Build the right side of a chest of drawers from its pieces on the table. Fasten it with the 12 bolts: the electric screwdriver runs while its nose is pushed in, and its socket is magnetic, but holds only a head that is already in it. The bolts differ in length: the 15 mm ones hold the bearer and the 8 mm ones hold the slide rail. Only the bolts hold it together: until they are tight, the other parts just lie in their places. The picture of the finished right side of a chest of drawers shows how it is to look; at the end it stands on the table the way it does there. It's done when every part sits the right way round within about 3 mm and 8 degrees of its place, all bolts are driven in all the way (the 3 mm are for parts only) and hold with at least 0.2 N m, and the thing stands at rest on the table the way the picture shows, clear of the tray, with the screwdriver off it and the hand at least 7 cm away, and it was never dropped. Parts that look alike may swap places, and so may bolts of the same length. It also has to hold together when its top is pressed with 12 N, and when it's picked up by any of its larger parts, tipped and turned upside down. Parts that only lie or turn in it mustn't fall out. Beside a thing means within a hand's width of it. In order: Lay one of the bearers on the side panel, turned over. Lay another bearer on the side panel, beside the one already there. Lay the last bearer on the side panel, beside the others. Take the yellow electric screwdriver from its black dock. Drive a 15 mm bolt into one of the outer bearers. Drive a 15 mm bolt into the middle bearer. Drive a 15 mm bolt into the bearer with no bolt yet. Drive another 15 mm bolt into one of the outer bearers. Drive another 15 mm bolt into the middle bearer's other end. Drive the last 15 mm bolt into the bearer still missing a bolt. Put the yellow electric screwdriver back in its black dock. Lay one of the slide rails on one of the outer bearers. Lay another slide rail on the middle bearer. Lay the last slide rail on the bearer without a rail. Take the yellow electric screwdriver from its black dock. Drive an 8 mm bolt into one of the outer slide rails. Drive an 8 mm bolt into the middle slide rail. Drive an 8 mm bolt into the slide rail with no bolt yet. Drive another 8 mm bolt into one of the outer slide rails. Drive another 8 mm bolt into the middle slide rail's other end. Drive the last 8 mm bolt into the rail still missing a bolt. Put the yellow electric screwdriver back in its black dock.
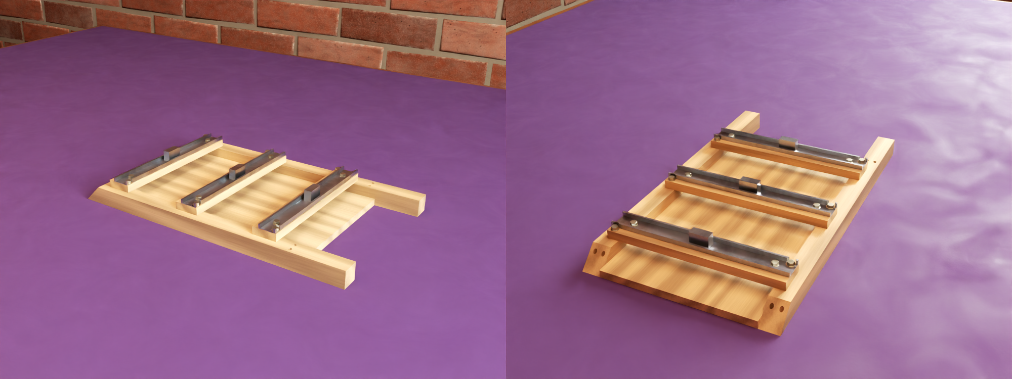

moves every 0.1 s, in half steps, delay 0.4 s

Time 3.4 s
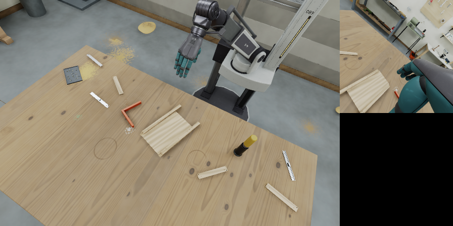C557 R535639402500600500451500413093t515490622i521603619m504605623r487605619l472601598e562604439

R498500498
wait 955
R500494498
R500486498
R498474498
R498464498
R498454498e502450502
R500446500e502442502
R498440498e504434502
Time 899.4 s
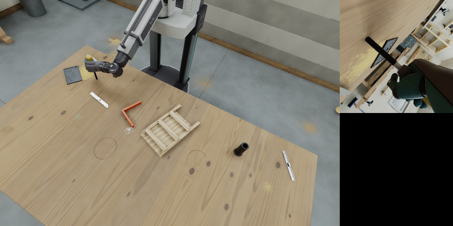C557 R390708478450510586415515449000t535565602i519531574m505528574r492526568l480527568e448684469

Rt497504499i501499495r500501492
hold
hold
Rt497504498l503501486
hold
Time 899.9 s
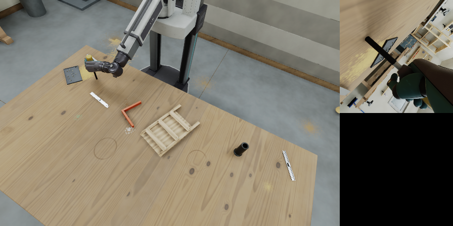C557 R390708478450509586415515449000t535565603i519532574m505528574r492526568l480528568e449684469

R500502498t497504497
R500504498
R498506498
R498506500
hold
R500506498l502500486
Rt499502499
hold
R498504498
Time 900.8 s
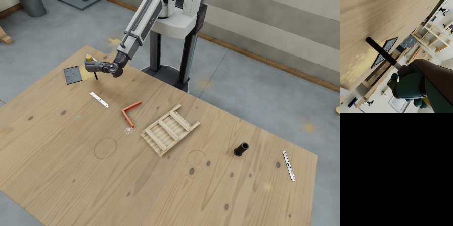C557 R390708478450510586415515449000t534566602i519532574m505528574r492526568l480527568e448685469

R498506498t498502499
Rl503501486
hold
hold
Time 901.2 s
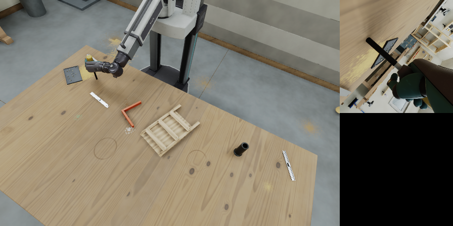C557 R390708478450510586415515449000t535565602i519532574m505528574r492526568l479527568e448685469

Ri502499494r500501491
hold
hold
Rt497503498
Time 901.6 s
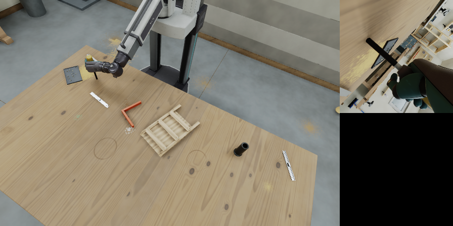C557 R390708478450510586416515449000t535565602i519532574m505528574r492526568l480527568e448685469

hold
hold
hold
hold
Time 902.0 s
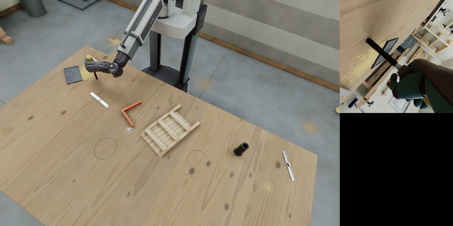C557 R390708478450510586416515449000t535565602i519531574m505528574r491526568l480527568e448685469

hold
hold
Ri501499494
Rt497503499
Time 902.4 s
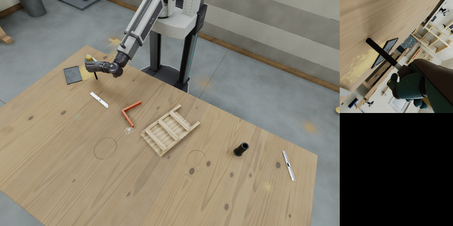C557 R390708478450510586416515449000t535565601i519531574m505528574r491526568l480527568e448685469

hold
hold
hold
hold
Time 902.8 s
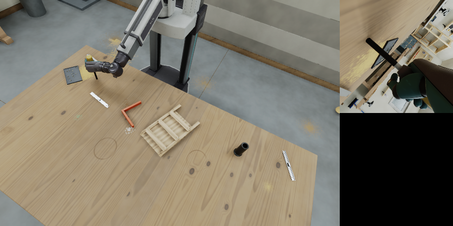C557 R390708478450510586416515449000t535565602i519532574m505528574r491526568l480527568e448685469

hold
Rt498503498
hold
hold
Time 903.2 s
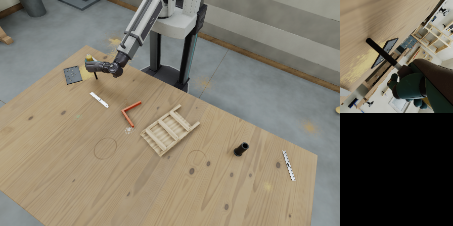C557 R390708478450510586416515449000t534565602i519532574m505528574r491526568l479527568e448685469

hold
Rr501501491
hold
hold
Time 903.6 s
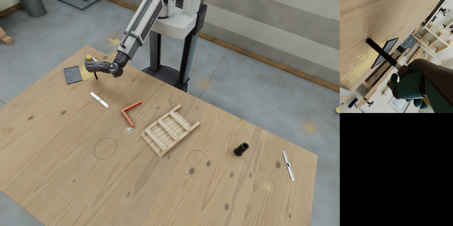C557 R390708478450510586416515449000t535565602i519532574m505528574r491526568l479527568e448685469

Rt499503498
hold
hold
R498504498
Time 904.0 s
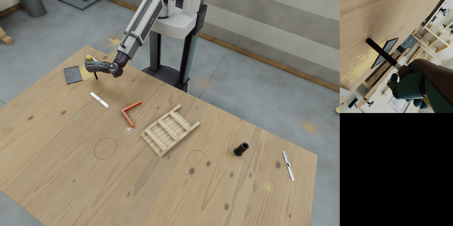C557 R390708478450510586416515449000t535565602i519532574m505528574r492526568l480527568e448685469

R498482498502500500500i502499493
R498454498504500500500
R494438496510496497500
R488436495520492495500t498503499
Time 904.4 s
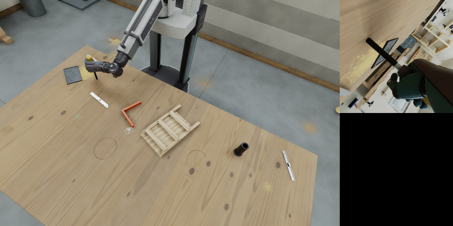C557 R390708478450510586416515449000t535565601i519532574m505528574r492526568l480527568e448685469

R480450493534486492500
R474466494545482487500r500501491
R469480492553478485500
R467486492559476484500i501498494
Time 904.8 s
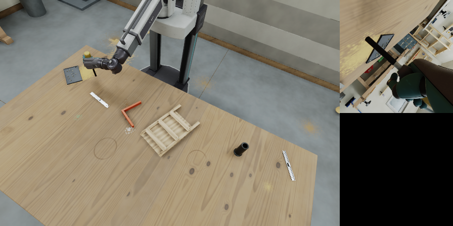C557 R389697478447505585418521448000t536565601i519532573m505528574r492526568l480527568e448676470

R466492494561476486500r499501491
R466494496563476486500
R468498496563476486500
R468500496563478488500
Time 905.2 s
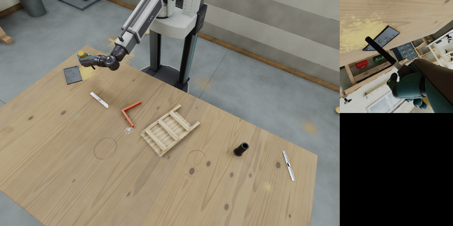C557 R382691476435480573429549450000t536565602i519532573m505528574r492526568l480527568e446675471

R466500496564478490500
R466500496564478490500t499503499
R466502498566478492500i500499493
R466504498566478492500
